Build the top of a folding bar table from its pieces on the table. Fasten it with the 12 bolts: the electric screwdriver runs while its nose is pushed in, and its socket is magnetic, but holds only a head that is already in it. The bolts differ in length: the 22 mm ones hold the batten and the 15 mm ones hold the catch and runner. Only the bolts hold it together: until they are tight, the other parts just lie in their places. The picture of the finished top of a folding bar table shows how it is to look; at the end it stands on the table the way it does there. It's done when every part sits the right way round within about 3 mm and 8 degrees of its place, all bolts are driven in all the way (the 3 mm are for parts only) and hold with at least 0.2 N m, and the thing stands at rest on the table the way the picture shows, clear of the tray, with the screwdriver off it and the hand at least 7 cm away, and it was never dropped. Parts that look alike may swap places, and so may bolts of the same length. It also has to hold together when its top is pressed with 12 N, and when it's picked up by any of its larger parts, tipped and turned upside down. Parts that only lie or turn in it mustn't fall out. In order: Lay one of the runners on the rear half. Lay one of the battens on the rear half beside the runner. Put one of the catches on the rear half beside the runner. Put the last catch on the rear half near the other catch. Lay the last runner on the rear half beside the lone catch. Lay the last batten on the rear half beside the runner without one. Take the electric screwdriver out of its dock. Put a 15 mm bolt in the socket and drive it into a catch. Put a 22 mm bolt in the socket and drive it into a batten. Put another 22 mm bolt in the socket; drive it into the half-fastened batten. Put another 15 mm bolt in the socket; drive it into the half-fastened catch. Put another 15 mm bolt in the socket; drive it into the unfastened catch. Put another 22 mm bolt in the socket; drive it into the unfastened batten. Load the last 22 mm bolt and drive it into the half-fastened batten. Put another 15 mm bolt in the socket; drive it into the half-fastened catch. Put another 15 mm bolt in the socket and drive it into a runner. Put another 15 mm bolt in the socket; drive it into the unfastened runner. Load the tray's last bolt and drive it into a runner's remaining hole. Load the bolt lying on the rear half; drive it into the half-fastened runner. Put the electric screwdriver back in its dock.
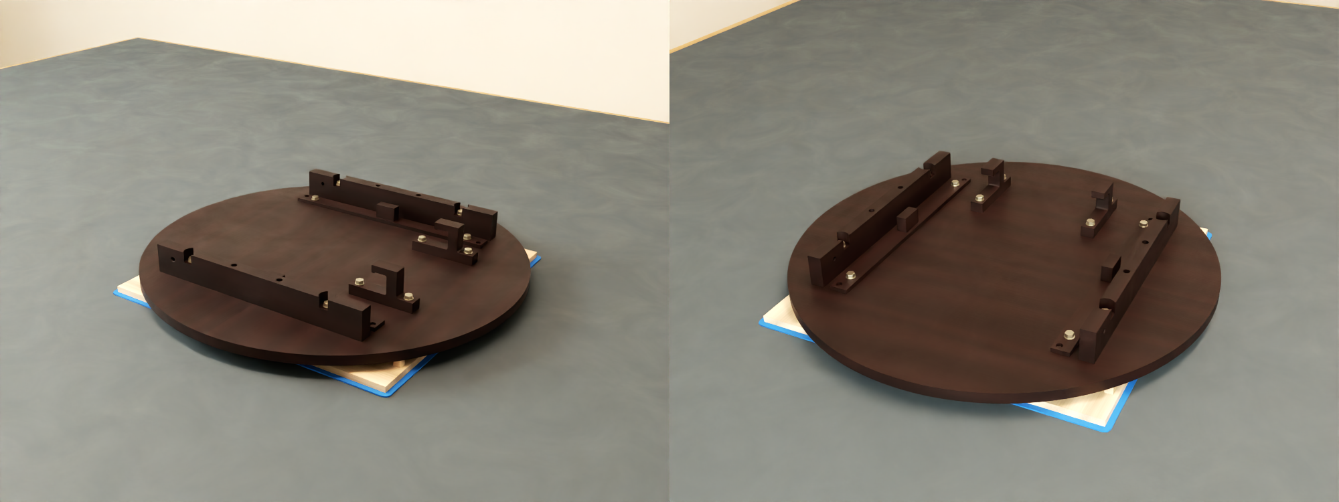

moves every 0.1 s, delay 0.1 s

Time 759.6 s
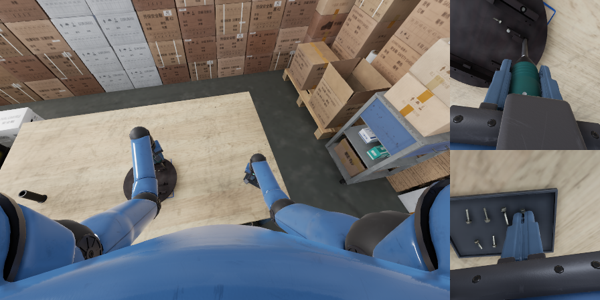C560 R540745345501600501409500542002e549646276 L409707356500600501586500551036e433643281

R500499500
R500496500
R500490500 L500503499
R499483500499501500500
R495480499497504501500
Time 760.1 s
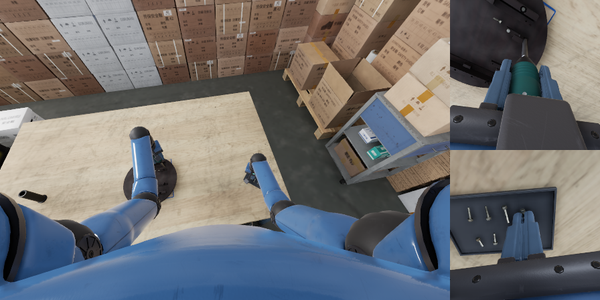C560 R540742345501600501409500542002e549647273 L409707356500600500586500551036e433643281

R488481497494510504500
R479483496490517507500
R470487496487524510500 L500503499
R464490495485529514500
R460490495485531517500 L500504499
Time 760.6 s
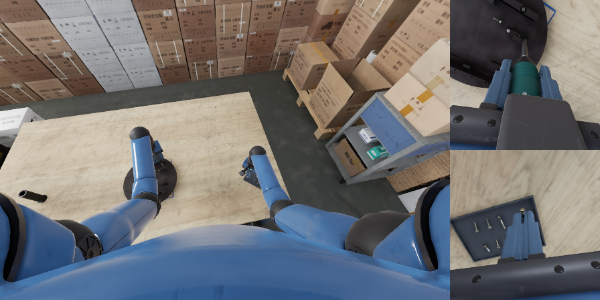C560 R531734343489599489423499563002e548646276 L409707356500600501586500551036e433643281

R458490496486532519500
R458490497489532520500
R460489499492531520500 L500503498
R463490500494529520500
R470493501496524517500
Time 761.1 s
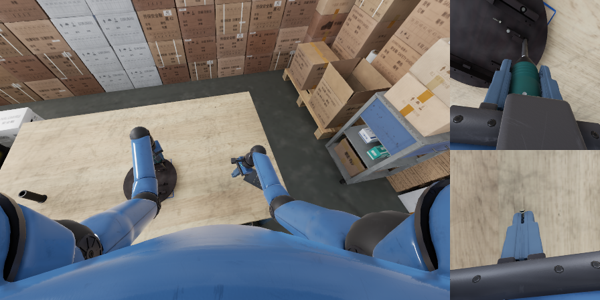C560 R507728341445582488477499597002e549646275 L409708356500600500586500551036e433643280

R481495501498516511500
R489497501499509507500
R495499500500504503500
L500504499
hold
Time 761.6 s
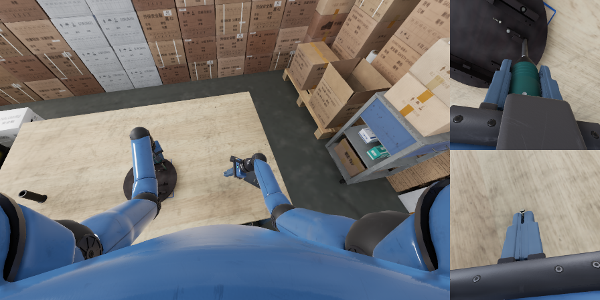C560 R500726342431572499498500600002e549647271 L409708356500600501586500551036e433643280

hold
hold
hold
hold
hold
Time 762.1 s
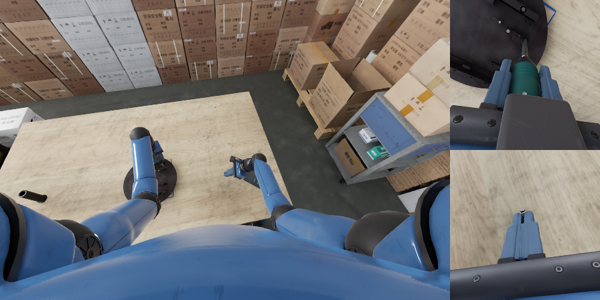C560 R500726342431573499498500600002e549647271 L409708356500600500586500551036e433643281

L500504499
hold
hold
hold
R500500501
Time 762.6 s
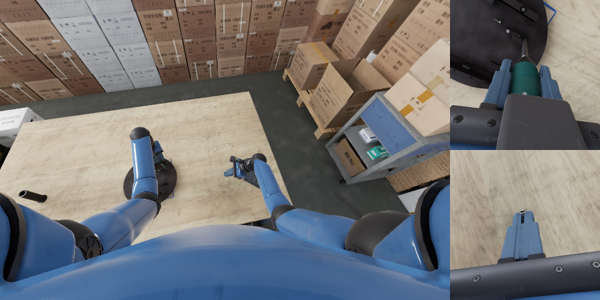C560 R500726342431573499498500600002e549647271 L409708356500600500586500551036e433643281

hold
hold
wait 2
L500504498
hold
hold
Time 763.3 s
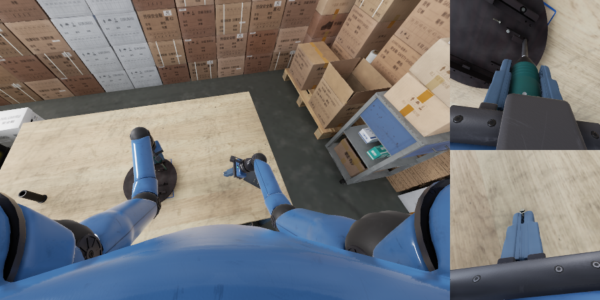C560 R500726342431573499498500600002e549647271 L409708356500600500586500551036e433643281

hold
hold
hold
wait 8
L500502499
L500499499
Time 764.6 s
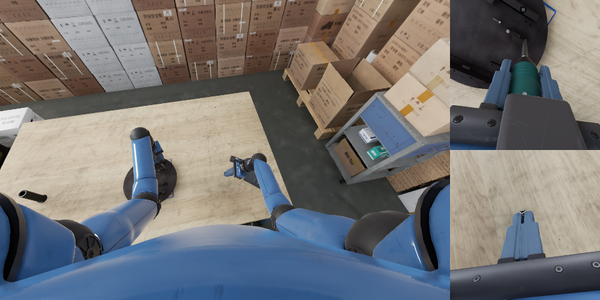C560 R500726342431573499498500600002e549647271 L409708356500600501586500551036e433643281

L500494499
L502489498
L507481497499500498500
L516478497500500495500
L526481495501500492500
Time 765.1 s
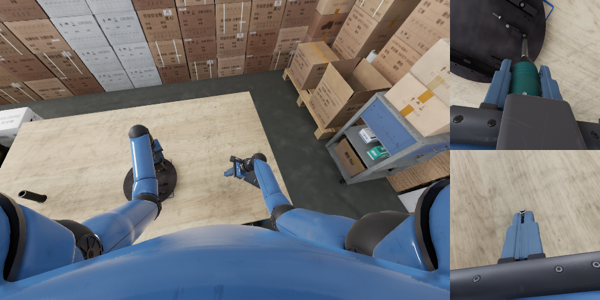C560 R500726342431573499498500600002e550647271 L413701355504600500586497551036e435644279

L534486493500500490500
L541491491500500488500
L546493490500500486500
L547494489500500485500
L547493489500500485500
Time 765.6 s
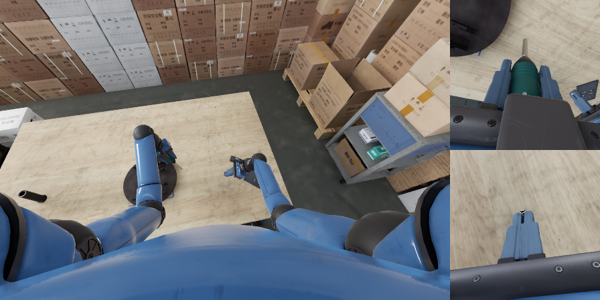C560 R500726342431573499498500600002e549647271 L435696350526596500583477551036e438646273

L548493489501500485500
L548493489501500485500
L549493488500500485500
L549493489500500485500
L543493491500499486500
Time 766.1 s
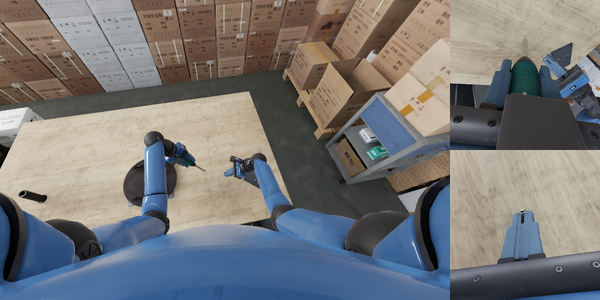C560 R500726342431573499498500600002e549647271 L461693344551586501574456551036e442648265

L533494493500499489500
L522496495500500493500
L513498496500500495500
L506498499
hold
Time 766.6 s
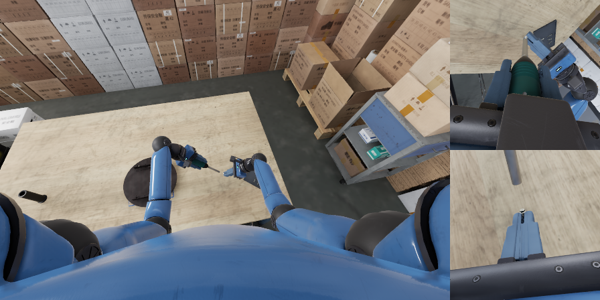C560 R500726342431573499498500600002e549647271 L473691342562579501567447552036e443649262

L500499500
hold
L500499499501500500500
hold
hold
hold
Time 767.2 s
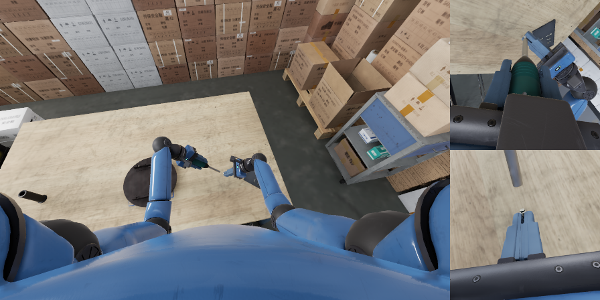C560 R500726342431573499498500600002e549647271 L473691342562579502567446551036e443649261

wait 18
L501500499501501500500
L504503498502503500500
L507506498504505500500
L508507499504506500500
L507507500504505500500
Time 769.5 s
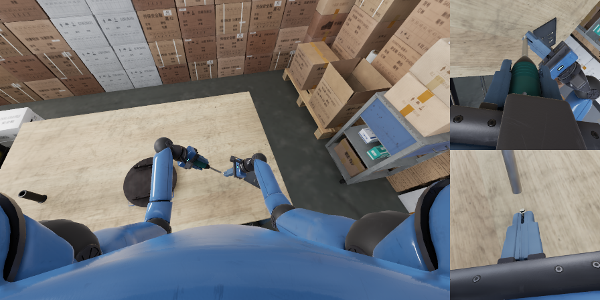C560 R500726342431573499498500600002e549647271 L475694341562579501570445545036e444649261

L506506500504505500500
L505505500504505500500
R500499499 L503502500505505500500
L502501500505506500500
L502501499504506500500
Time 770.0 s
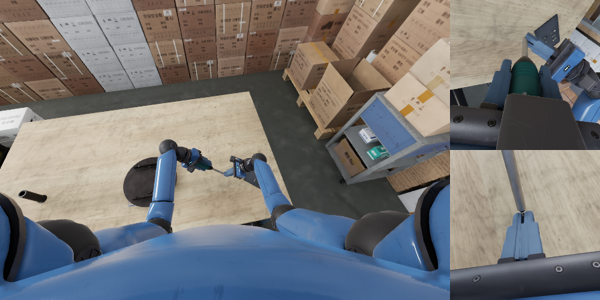C560 R500726342431573499498500600002e549647271 L477697341561579502574442534036e444649261

L501500500506507500500
L501500500510512500500
L501500500513516500500
L501500500514518500500
L501500499514518500500
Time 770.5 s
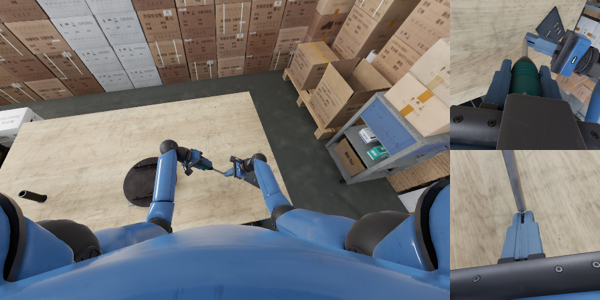C560 R500726341432573499498500600002e549647271 L478697341561579501578439510036e444649261

L501500499514517500500
L501500499514517500500
L501500500514518500500
L501500500514518500500
L501499500514518500500
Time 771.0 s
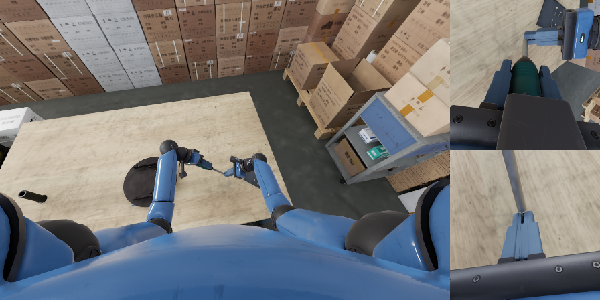C560 R500726341432573499498500600002e549647271 L478697341562579501574443463036e444649261

L501499499514517500500
L501499499514517500500
L501499499514518500500
L501499500514518500500
L501499500511514500500
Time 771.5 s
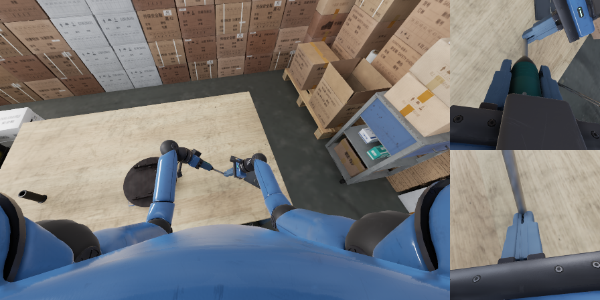C560 R500726342431573499498500600001e549647271 L478697341561579501558456431036e444649261

L501500499506507500500
hold
hold
hold
hold
L501500500
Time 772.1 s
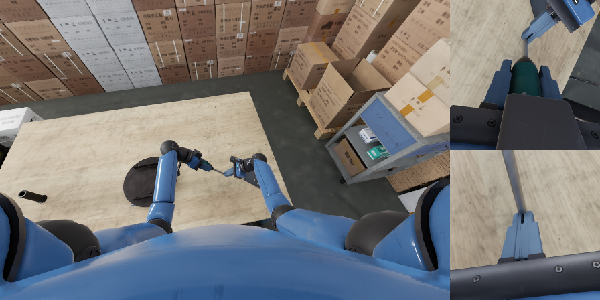C560 R500726341432573499498500600002e549647271 L478697341561579502548465420036e444649260

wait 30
R499499500500500501514
R499499500500500501512
L501499499
hold
L500498499
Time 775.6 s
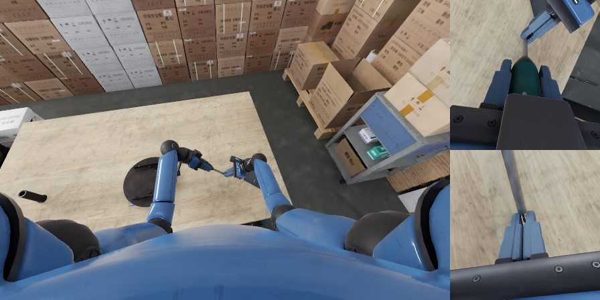C560 R500726342431572499498500600013e549647271 L479697341561579502548465420036e444649260

L498496500
L495494500
L490491500500498500500
R501500499500499499500 L484490499499495502500
R503500499500494499500 L474491498499489505500
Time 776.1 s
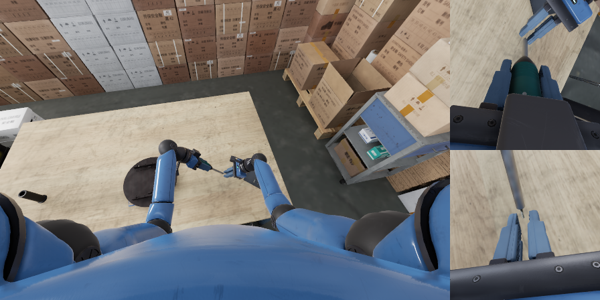C560 R500726342431572499498500600014e549647271 L476695341561579502549465420036e444649260

R505499498500488498520 L465494498498483508500
R508498498501480496500 L456499497497476510500
R511498497502473495500 L450501496496471512500
R515497497502467494500 L449502494494470513500
R518498497503463494500 L449502494493470512500
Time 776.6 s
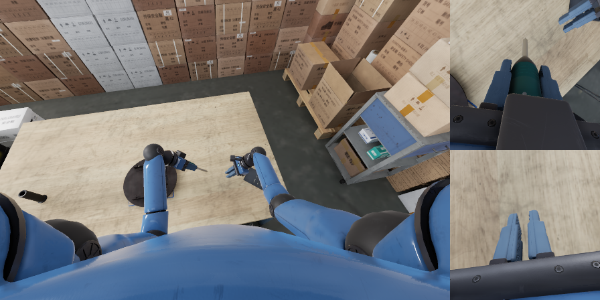C560 R503725341438576481469499595014e548644281 L456693340544588518579471446036e444650251

R519498497504460494500 L447502494492470511500
R520497497505458494500 L447501492490469511500
R520497499506458495500 L448500491489469509500
R520498500507458496500 L450500491489470508500
R520499501507459497500 L450501490488471507500
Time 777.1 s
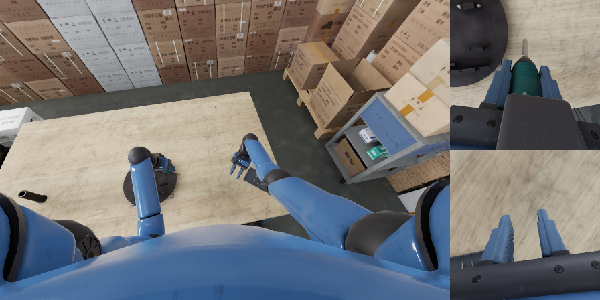C560 R514724339473584453413499549034e543634299 L427694336514597519599485502036e443650250

R519500502507461498500 L453501490488472505500
R518501502507462499500 L461504492489476504500
R517501503507462500500 L472507495492482503500
R517501504507460502500 L485508497496490501500
R518503504507459503500 L494507499498496501500
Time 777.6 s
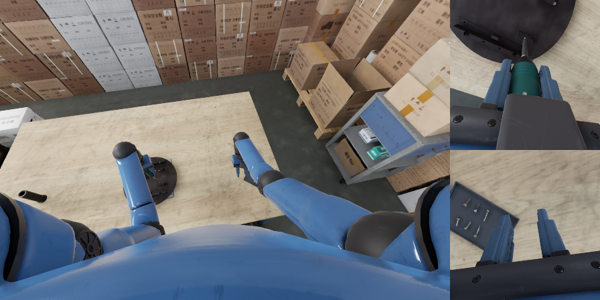C560 R524724340510591459403499476034e539636295 L405697331501600502588499548036e439649259

R518504504506458504500 L499506499
R517504504506459505500 L500503500
R516504504505460506500
R514505504504461506500 L500499500
R513505505503462506500
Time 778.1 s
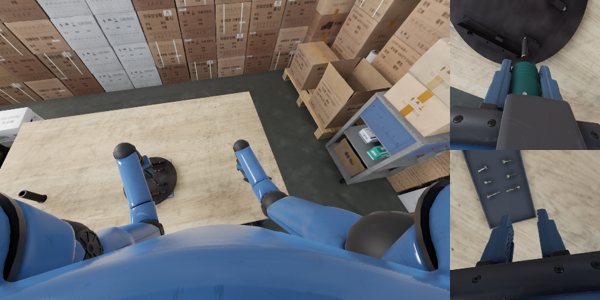C560 R534727343524596487455499411034e543645277 L403700331500600500586500551036e438649260

R512506504502462506500
R512507503500460507500
R513507503499459508500
R513507503499458508500
R513508501498458507500
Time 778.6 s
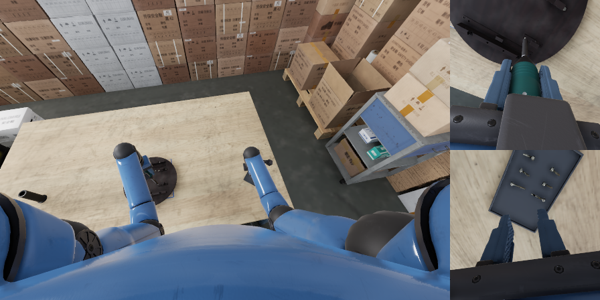C560 R540730345515599502520499402034e548648270 L403700331500600500586500551036e438649260

R512508501497460506500
R511508500496463505500
R510506501496467504500
R509505500496472503500
R507503500497480502500
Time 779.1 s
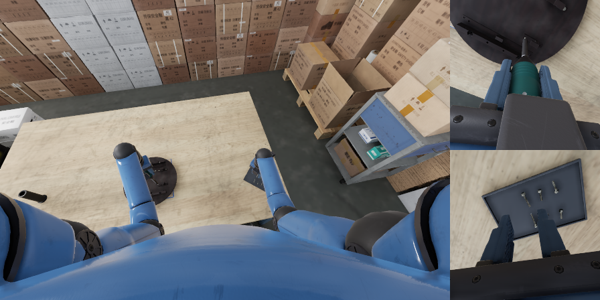C560 R547734346501600502580500440034e551648270 L403700331500600500586500551036e438649260

R504502499498487501500
hold
hold
hold
hold
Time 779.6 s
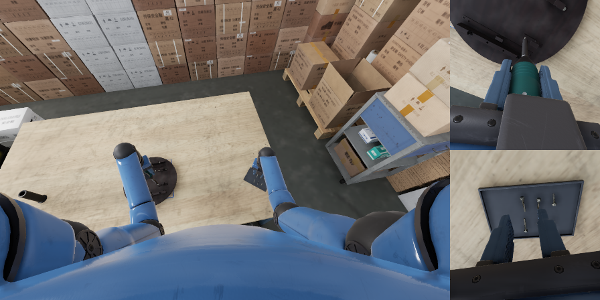C560 R548735346499600498591500459034e552647273 L403700331500600500586500551036e438649260

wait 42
R501500500500500500476 L501499499
R501501500 L502501499
R500503500 L502503499
R500506499 L501503499
R500508499 L501503499
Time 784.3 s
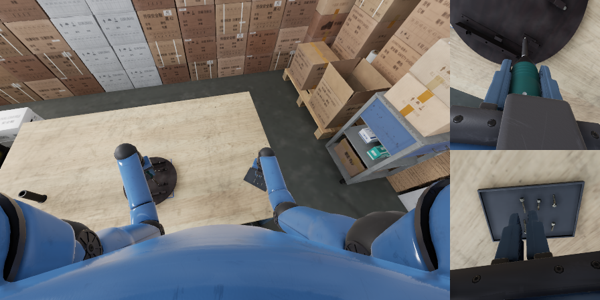C560 R549736346499600498591500459009e552647273 L404702331500600500586500551036e438649259

R500510500 L501503499
R500511500 L500503499
R500511500 L500502500
R500509500 L500501500
R500506500 L500500500
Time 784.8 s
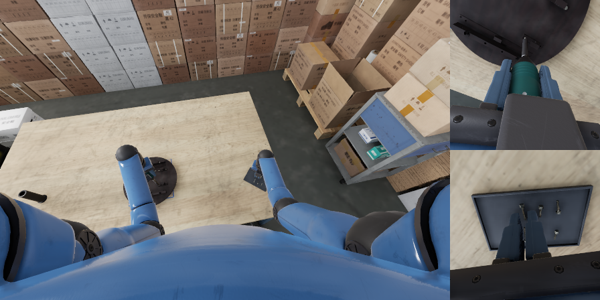C560 R548743346499600498591500459010e552646277 L404704331500600500586500551036e439649259

R500503500 L500500500
R500501500 L500501500
L500502499
hold
hold
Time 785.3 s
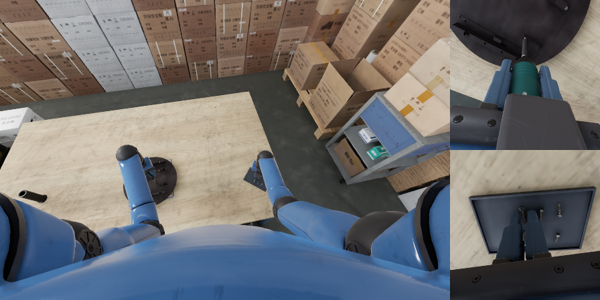C560 R548744346499600498591500459010e551645278 L404704331500600500586500551036e438649259

L500502500
hold
hold
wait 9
L500499500
L500497500
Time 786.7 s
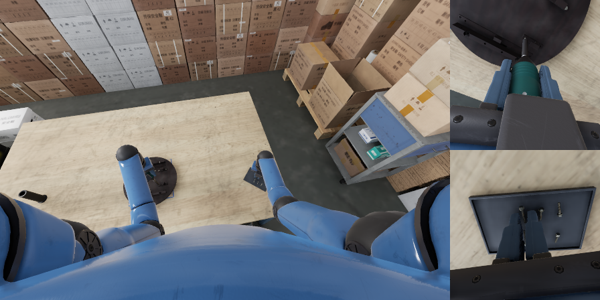C560 R548744346499600498591500459010e551645278 L404704331500600500586500551036e438649259

hold
hold
L500499499
L500500499
L500501499
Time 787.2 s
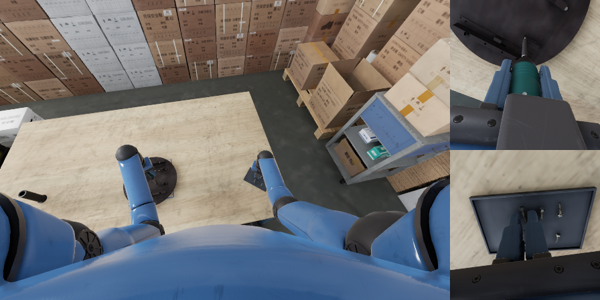C560 R548744346499600498591500459010e551645277 L404704331500600500586500551036e439649259

L500501500
hold
hold
hold
hold
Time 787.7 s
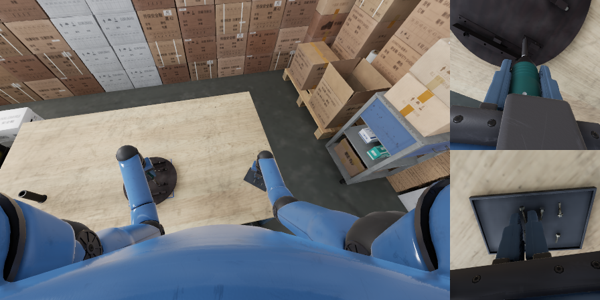C560 R548744346499600498591500459010e551645277 L404704331500600500586500551036e438649259

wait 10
R500501500 L501500500
R501502500 L501502500
R501502500 L500502499
R500502500 L500501499
R500503500 L500501500
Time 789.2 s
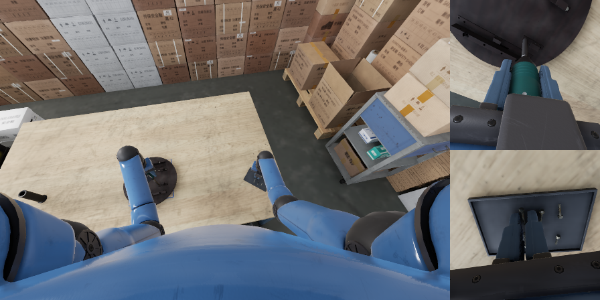C560 R549745346499600498591500459010e551645278 L404706331500600500586500551036e439649259

R500503499
hold
L501499499
R500500499500500500491
hold
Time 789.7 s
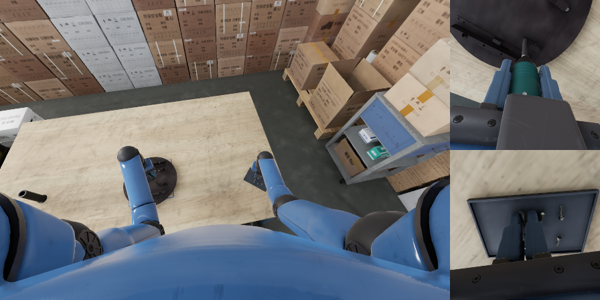C560 R549745346499600499591500459010e551645279 L404706331499600500586500551036e439649259

hold
L500499500500500499500
hold
hold
hold
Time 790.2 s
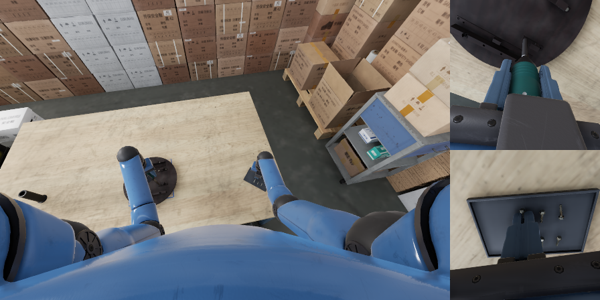C560 R549745346499600498591500459002e551645278 L404706331500600500586500551036e439649259

hold
hold
hold
hold
hold
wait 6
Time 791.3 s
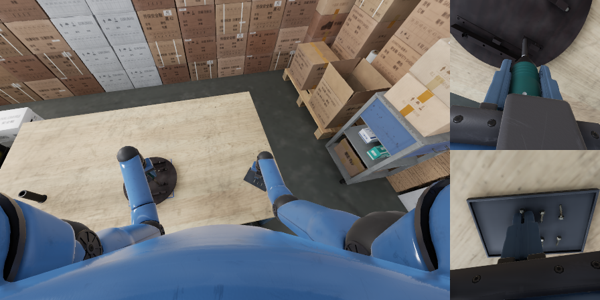C560 R549745346499600498591500459002e551645279 L404706331500600500586500551036e439649259

hold
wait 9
L501500499
R500496500 L501501499
R500491500 L501503500
R500485500500501500500 L500504500
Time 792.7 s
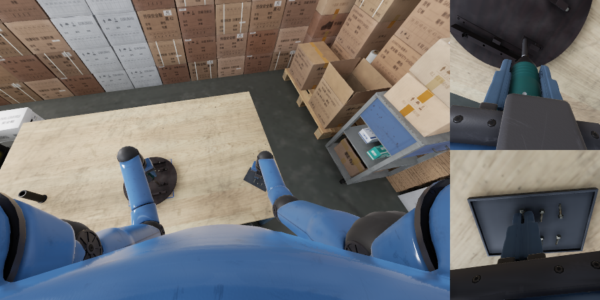C560 R548744346499600498591500459002e551645278 L404706331499600501586500551036e439649259

R498481500501504500500 L500504500
R496480500502511499500 L500504499
R494482500502520497500 L501504499
R491486500503529496500 L501504500
R488489500505536495500 L500504500
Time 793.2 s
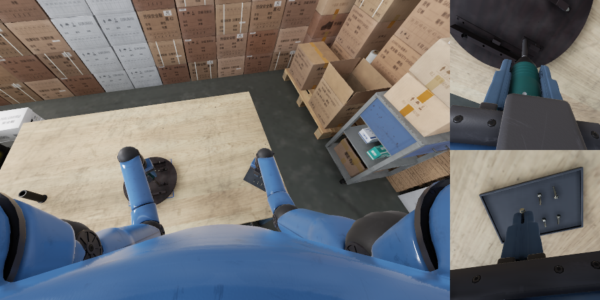C560 R546734346502600502579499439002e551647271 L404707332499600501586500551036e438649259

R488491499505538494500 L500504500
R488492499504538494500
R488493498502540494500
R487493498501542493500
R487492498500542492500
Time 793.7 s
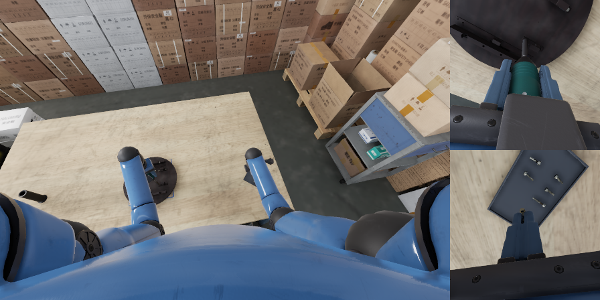C560 R539729345518598501509499400002e547647271 L404707332500600500586500551036e438649260

R487492496499542492500 L501504500
R486493496498542492500
R485495495497542492500
R484495495496542493500 L500504499
R484495496494542494500
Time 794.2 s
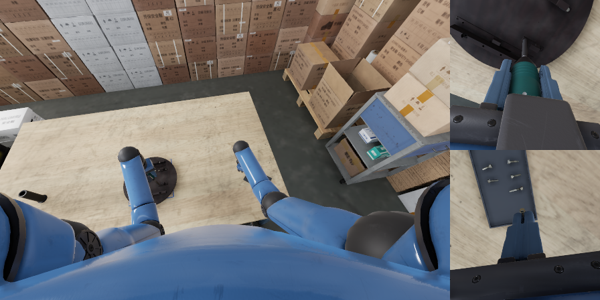C560 R532726343525595481441500419002e541644281 L404707332499600500586500551036e438649260

R483496496493542496500
R482496496493542497500
R482497496493542497500 L501504500
R481498496492542498500
R480499497492542500500
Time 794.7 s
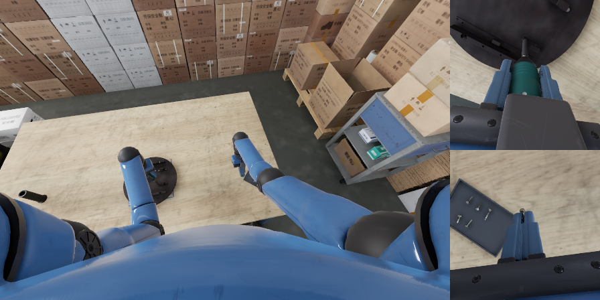C560 R521724340503588453400500494002e538632301 L404707332499600500586500551036e438649259

R480499498492542501500
R481500499493540502500 L501504499
R481501500494539504500
R480502500494540505500
R480502501494541506500
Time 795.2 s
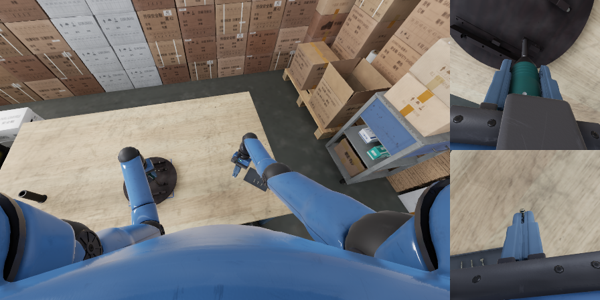C560 R512724339465581453419499559002e542632302 L404708331499600500586500551036e438649259

R480502503495542506500 L500504499
R481503504496541507500
R483502504498538507500 L500504500
R486502504499532506500
R491502503500522504500
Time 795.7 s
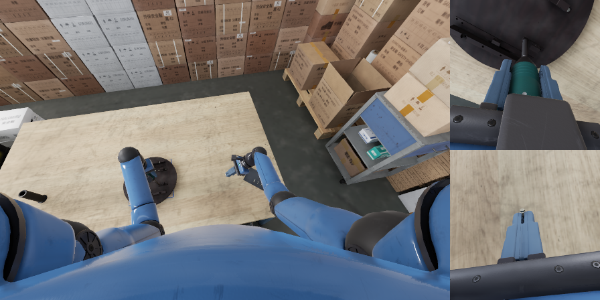C560 R502725341432572486481500598002e549644281 L404708332500600500586500551036e438649259

R495501502500513503500
R497501501500506501500
L501504499
hold
hold
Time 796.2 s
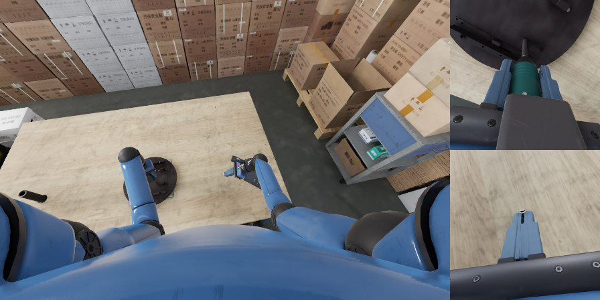C560 R500726342428570498498500600002e550647273 L404708331499600501586500551036e438649259

L500504500
hold
hold
L501504499
hold
